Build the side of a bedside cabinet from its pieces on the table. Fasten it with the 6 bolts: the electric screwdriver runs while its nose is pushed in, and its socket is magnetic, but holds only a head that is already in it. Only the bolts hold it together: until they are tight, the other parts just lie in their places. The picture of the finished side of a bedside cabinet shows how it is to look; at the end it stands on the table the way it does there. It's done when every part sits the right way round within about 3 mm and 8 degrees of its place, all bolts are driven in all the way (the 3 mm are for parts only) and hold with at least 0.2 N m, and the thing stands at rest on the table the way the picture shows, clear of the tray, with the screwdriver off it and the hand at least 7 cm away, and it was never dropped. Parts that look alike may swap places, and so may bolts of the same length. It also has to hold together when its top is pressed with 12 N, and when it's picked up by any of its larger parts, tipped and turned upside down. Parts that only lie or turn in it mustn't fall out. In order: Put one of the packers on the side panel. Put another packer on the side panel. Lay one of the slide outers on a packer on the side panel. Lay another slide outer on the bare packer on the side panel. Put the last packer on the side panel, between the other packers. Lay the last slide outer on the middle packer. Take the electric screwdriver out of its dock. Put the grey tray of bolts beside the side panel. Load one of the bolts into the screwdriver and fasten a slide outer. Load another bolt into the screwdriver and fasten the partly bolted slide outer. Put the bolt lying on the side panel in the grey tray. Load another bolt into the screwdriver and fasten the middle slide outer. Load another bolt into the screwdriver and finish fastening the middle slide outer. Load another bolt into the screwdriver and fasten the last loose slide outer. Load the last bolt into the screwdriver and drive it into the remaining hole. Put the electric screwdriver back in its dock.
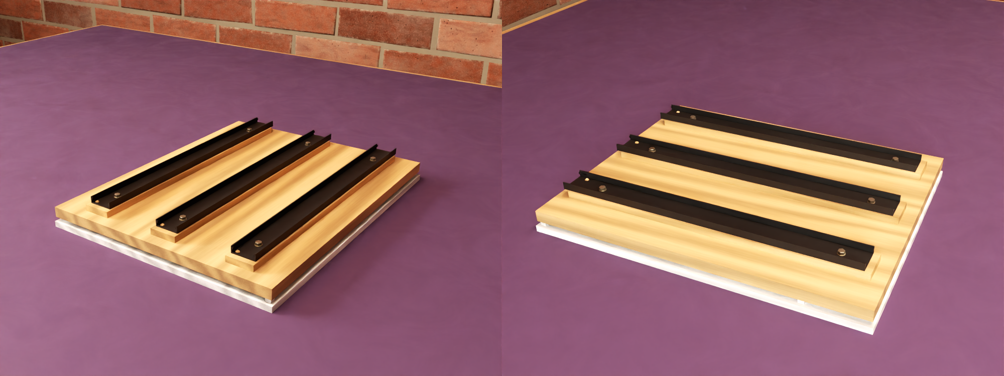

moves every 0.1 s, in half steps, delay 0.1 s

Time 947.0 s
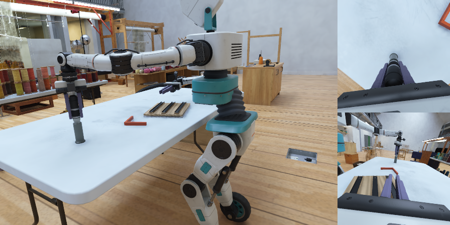C515 R484566645447514416415500553013e587545669 L389567506500600500592500538037e456505475

hold
L501500503500500500533
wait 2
L500500500
hold
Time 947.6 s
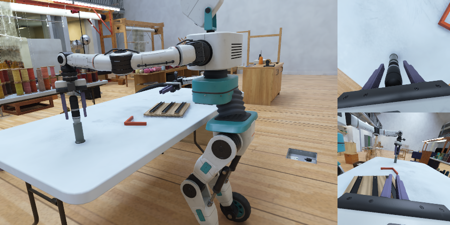C515 R484566645447514416415500553013e587545669 L389567507500600500592500538070e456505475

hold
L501496498
L501488498
L500474500
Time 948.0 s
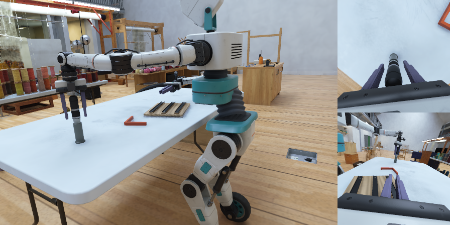C515 R484566645447514416415500553013e587545669 L390566507500600500592500538070e456505475

L500460500
L500448500
L500436500
L502432501
